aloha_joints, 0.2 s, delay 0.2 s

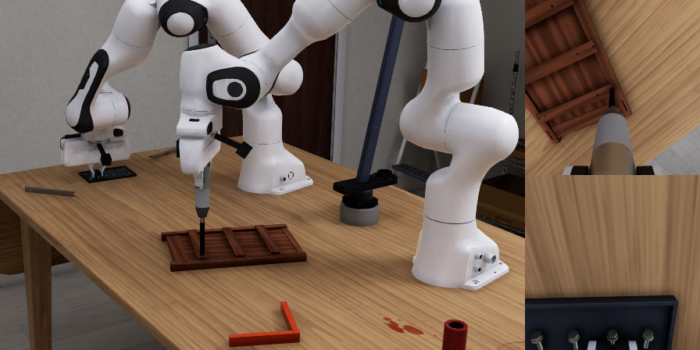R joints 9 40 -42 132 60 30 14, 433 -677 15, 0 0 -100, 99 -10 0, 2. L joints -16 13 53 128 -15 46 3, 491 39 212, 0 1 -100, 71 71 1, 32. Camera 1359 1529 774, -54 -78 -31, -83 56 2
[-0.275, 0.221, 0.930, 2.230, -0.268, 0.803, 0.044, 0.40, 0.153, 0.703, -0.729, 2.300, 1.053, 0.521, 0.241, 0.02]

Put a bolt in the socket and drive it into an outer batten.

[-0.283, 0.205, 0.938, 2.227, -0.249, 0.814, 0.030, 0.00, 0.151, 0.705, -0.727, 2.299, 1.055, 0.520, 0.239, 0.00]
